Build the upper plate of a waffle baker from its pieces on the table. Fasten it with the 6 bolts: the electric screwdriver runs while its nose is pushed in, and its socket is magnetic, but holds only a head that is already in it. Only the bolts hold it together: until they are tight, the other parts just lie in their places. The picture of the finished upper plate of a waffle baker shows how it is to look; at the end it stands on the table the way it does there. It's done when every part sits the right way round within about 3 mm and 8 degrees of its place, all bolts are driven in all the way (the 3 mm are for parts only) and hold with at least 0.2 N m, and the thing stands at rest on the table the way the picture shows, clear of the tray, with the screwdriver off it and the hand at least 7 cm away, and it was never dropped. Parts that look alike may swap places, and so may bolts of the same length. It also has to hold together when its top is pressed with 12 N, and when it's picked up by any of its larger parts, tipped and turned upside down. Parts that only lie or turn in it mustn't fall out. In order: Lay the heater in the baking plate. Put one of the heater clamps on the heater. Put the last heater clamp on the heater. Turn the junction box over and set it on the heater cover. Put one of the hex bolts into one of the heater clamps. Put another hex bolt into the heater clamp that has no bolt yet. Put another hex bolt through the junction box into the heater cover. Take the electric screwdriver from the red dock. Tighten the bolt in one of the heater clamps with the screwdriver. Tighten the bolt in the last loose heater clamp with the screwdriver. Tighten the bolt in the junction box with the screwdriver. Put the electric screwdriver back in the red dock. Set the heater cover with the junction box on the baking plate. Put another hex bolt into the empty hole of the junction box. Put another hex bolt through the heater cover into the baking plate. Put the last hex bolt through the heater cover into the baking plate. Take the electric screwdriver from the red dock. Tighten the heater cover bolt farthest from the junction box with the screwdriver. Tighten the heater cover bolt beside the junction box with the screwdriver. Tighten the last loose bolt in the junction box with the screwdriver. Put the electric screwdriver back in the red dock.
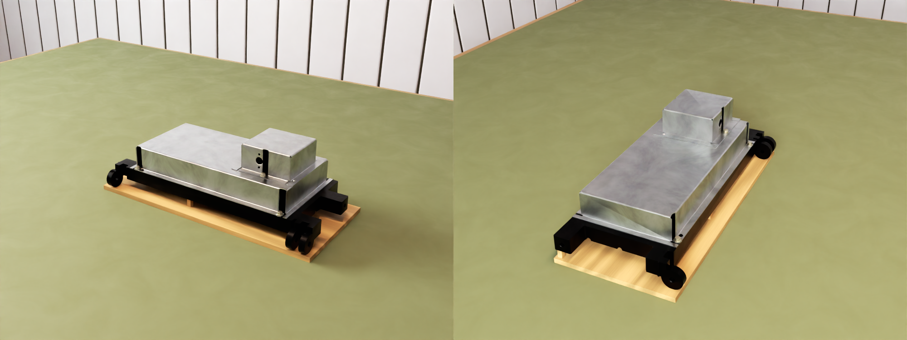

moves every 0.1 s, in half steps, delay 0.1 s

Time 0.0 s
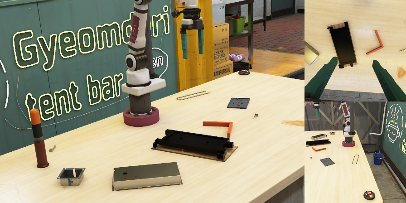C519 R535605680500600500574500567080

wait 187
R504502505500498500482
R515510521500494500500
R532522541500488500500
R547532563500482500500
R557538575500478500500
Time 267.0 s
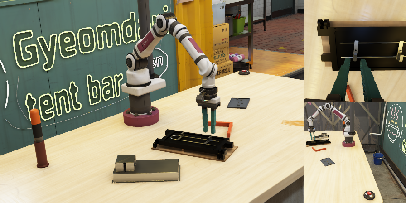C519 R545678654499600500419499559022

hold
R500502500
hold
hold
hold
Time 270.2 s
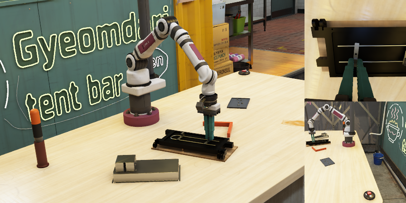C519 R545683654500600500419500559007

hold
hold
hold
R500498500
R500496500
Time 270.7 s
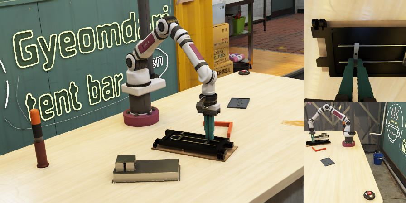C519 R545683654500600500419500559007

R498496501
hold
R500498500
hold
hold
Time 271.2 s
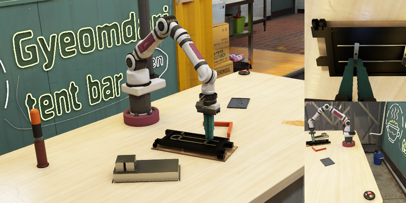C519 R545683654500600500419500559007

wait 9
R500500500500496500500
R500500503500490500500
R500500503500488500500
R498500501500488500500
R498502501500492500500
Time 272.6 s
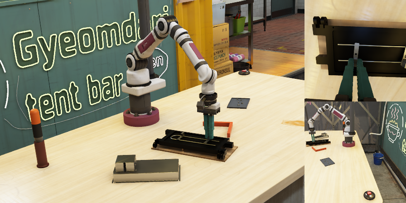C519 R545683654500600500416500554007

R498502501500496500500
R500502500500498500500
R500502500
R500502500
hold
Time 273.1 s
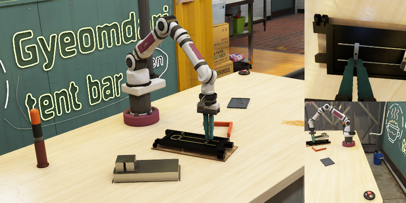C519 R545683655500600500414500551007

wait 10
R501498502
hold
R501500502
hold
hold
hold
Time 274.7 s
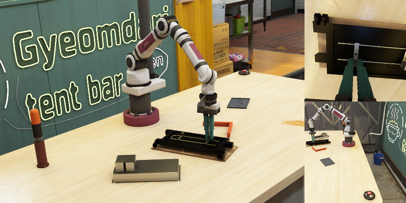C519 R545683655500600500414500551007

hold
hold
hold
hold
hold
hold
hold
hold
hold
hold
hold
R499500498
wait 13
R500500500500500500514
R500500500500500500509
hold
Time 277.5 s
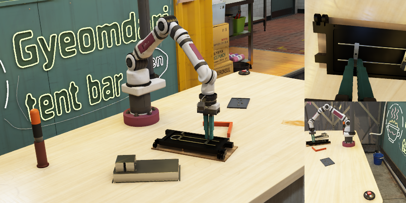C519 R545683655500600500414500551016

hold
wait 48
R500494500
R501474502503504500500
R506460516506514501500
R517462546515534503500
